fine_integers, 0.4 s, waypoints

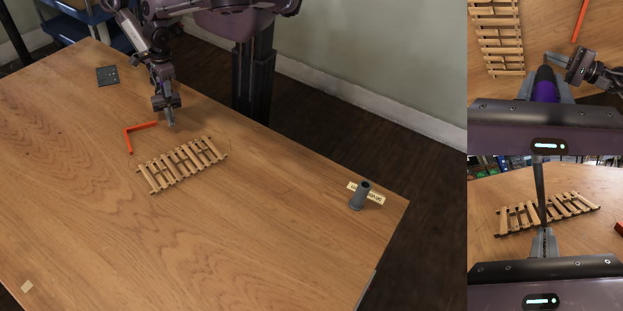R 362 -45 60, 55 79 -28, 82 -57 0, 2. L 370 -36 223, 0 0 -100, -40 -92 0, 31. Base. Camera 994 727 964, -53 -40 -75, -61 79 1
36178,-4494,6032,-18998,-9919,-14263,165,37025,-3593,22300,30753,-6331,-16,3106,0,0,0

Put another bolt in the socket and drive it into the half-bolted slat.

36193,-4531,6081,-18965,-9905,-14303,0,37001,-3474,22273,30904,5648,-13,0,-4,23,3
